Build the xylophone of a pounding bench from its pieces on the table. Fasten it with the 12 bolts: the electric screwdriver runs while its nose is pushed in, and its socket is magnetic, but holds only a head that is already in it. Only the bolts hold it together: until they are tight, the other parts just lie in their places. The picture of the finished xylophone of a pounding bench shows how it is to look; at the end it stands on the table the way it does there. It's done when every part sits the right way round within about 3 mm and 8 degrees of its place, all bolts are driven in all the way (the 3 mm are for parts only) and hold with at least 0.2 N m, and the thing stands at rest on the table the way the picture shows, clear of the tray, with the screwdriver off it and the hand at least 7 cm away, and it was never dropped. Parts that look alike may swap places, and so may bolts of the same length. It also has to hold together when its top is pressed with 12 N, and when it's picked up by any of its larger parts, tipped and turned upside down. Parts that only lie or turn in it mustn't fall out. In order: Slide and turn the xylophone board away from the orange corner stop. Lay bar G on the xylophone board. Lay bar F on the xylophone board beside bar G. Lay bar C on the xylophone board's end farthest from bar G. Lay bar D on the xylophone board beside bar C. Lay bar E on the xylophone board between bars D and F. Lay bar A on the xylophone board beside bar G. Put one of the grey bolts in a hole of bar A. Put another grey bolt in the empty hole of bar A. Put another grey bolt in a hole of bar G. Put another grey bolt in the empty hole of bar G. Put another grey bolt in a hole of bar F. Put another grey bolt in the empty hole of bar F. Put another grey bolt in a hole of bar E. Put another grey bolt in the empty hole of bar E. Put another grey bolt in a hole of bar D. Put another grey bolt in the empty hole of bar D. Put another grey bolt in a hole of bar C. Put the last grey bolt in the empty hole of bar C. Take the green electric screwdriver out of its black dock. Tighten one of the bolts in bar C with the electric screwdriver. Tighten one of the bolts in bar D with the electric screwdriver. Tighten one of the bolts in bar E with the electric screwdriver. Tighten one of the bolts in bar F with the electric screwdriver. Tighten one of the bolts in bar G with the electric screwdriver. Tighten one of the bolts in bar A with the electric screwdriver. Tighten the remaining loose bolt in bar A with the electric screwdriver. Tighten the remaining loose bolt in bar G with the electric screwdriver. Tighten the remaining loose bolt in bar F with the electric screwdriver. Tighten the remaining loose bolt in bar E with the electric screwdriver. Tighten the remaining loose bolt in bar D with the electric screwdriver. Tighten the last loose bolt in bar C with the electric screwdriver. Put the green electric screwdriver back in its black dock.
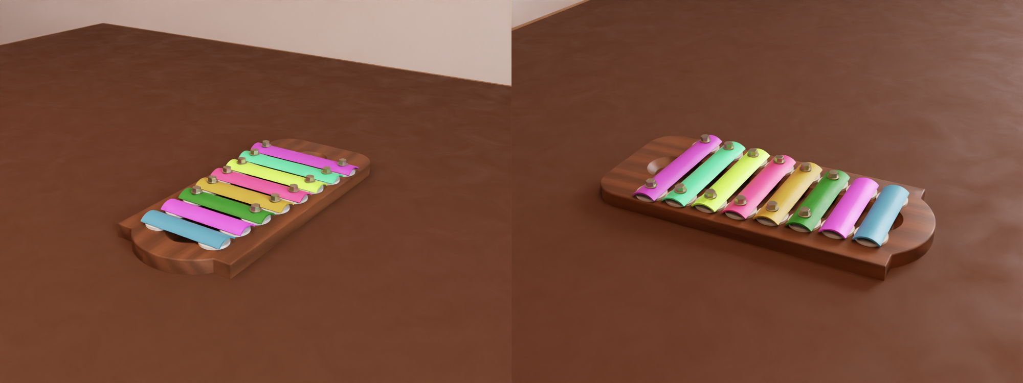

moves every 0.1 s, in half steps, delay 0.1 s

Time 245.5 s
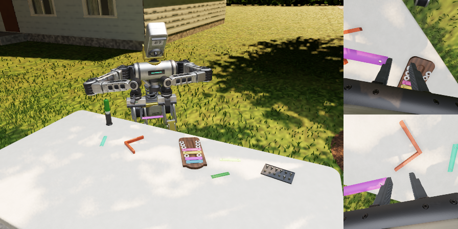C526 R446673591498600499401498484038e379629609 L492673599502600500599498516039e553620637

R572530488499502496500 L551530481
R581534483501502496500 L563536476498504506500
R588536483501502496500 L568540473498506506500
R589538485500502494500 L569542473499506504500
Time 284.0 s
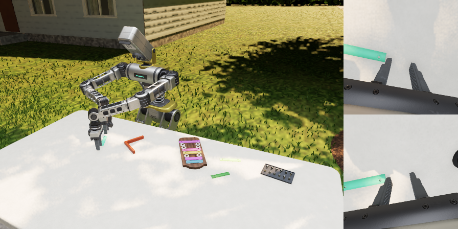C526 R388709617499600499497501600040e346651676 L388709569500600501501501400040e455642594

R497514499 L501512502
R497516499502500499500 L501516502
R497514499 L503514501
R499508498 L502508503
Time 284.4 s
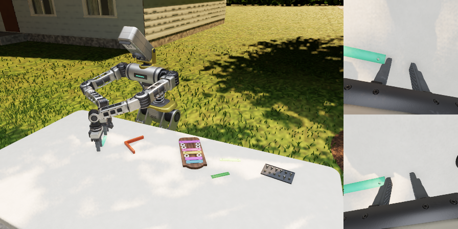C526 R387712617499600500498500600040e347653677 L388712570500600501501501400040e455644594

R499502496 L502502506
R500500493 L500500507
R499500491 L502500506
R499500491 L501500509
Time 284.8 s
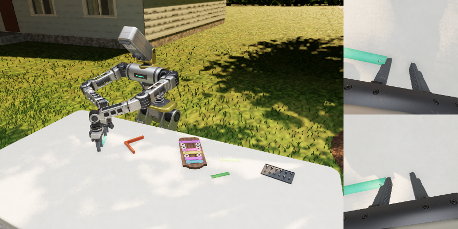C526 R387712616499600500498500600040e347653676 L389712571500600501501501400040e456644593

R499500491 L500500510
R500500490
hold
hold
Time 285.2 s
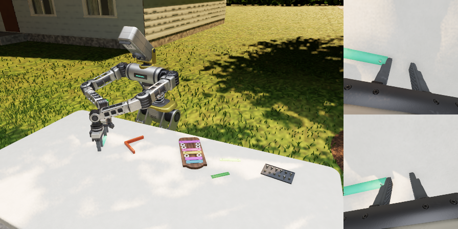C526 R387712616499600501498499600038e348653675 L389712571500600499502499400039e456644593

hold
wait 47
R498498494 L498500511
R500490493 L497490514
R500476493 L497478514
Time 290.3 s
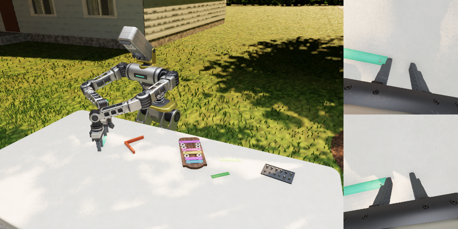C526 R387712616499600501498498600039e348652675 L389711571500600499502499400039e457643592

R500452493 L496460515
R500438493 L495444518
R504434499 L501438523
R513434508 L509438530
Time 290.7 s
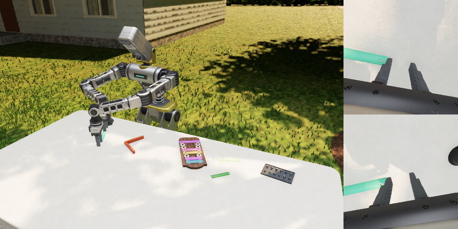C526 R388701617499600502498498600038e346647675 L389700572500600499502499400039e459638590

R522428514 L515430536
R527420518 L518420541
R528416520 L522418543
R526416521e495446496 L524418546
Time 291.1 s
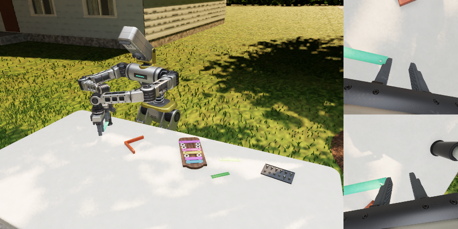C526 R393684622499600502498498600038e345641674 L394684577500600498502498400039e466629586

R526416521e495428496 L526418545
R527416522e497418499 L525418544
R527416522e502414503 L522418543
R523416520e505414507 L519416543
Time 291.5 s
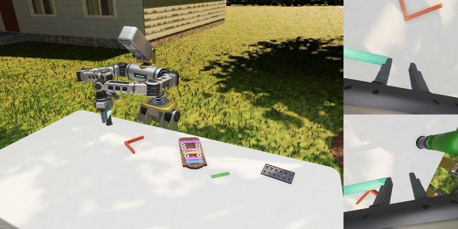C526 R399666629499600501498499600038e345623674 L400666584500600498502498400039e471620584

R522422519e508422512 L518426541
R520430515e511432512 L516432538
R514454507 L511456531
R507472500 L505474521
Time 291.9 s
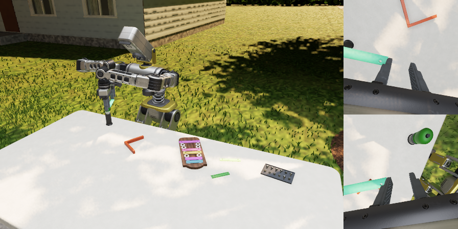C526 R403653634499600502498498600038e347610676 L404653589500600498502498400039e474614585

R503486493 L501488516
hold
hold
L496500512
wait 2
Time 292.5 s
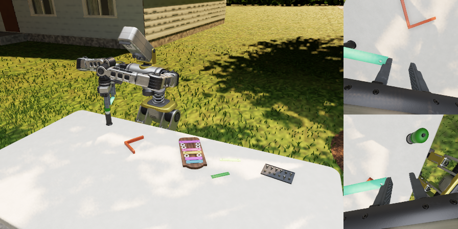C526 R403651634499600502498498600038e347610676 L404651590500600499502499400039e474613585

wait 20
B499500498
R498498494496502501500 L493500514503504501500 B498500493
R493498497494504499500 L485500520503506501500 B496500485
R488498501494506499500 L478500525504506499500 B494500477
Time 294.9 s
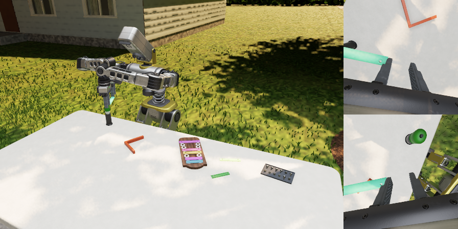C526 R402651637499600502501498600038e346610680 L401651592500600498498498400039e471613586

R486498505494506499500 L475500527504508499500 B491500470
R486498505496506501500 L476500528506508501500 B489500464
R488498504496508501500 L477498529506508501500 B487501457
R488498505494508499500 L477498529504508499500 B486501451
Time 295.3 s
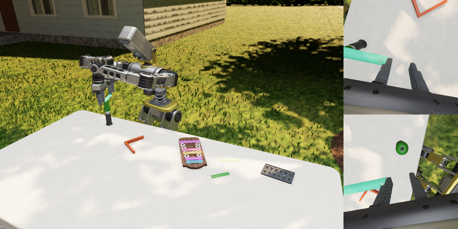C526 R396651650499600502517498598038e347610700 L388651606500600499483499401039e457613591

R490498507494506500500 L481500530503508500500 B484501445
R487498507496506501500 L483500531503508500500 B483501440
R489496506496506502500 L485500530 B481501435
R490498505496506502500 L488500529506506500500 B480501430
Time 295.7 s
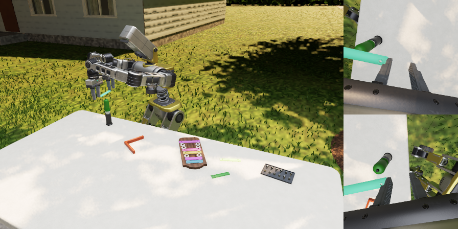C526 R392651672500600502539498592038e354610730 L375651631500600498461498408039e439613603

R492498504 L492500529506506499500 B479501426
R493498503494504501500 L495498528504506498500 B478502424
R495496501495504501500 L497500524503506499500 B478502421
R494496499496504503500 L501500523 B477502419
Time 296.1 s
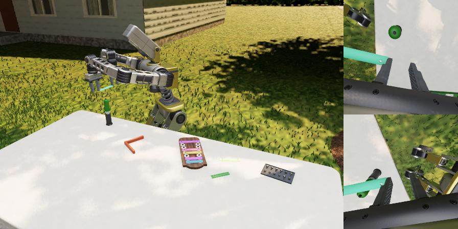C526 R395651698501600502562498579038e372611764 L368651663500600498438498421039e423612621

R494498499 L502500521505504498500 B477502418
R494498500 L506498519 B476502418
B476501418
B477501419
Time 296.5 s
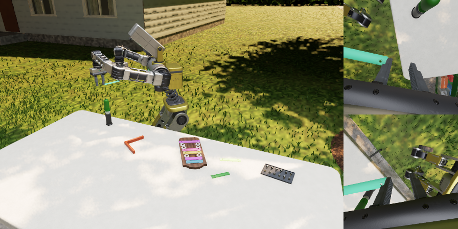C526 R405651723501600502580498560038e399611793 L369651696499600499420499440039e413612641

L509500510 B478502421
R491500491 L508500505 B478502423
R491498488 L510500500502500498500 B478502425
R490498490498498504500 L510500500 B479501429
